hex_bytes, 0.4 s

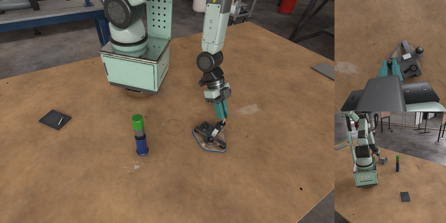R 237 511 445, 34 84 -43, -78 0 -63, 13. Camera 605, 2 75 67, 100 -3 0

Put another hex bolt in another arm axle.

8477FC8327FD56E807FFF
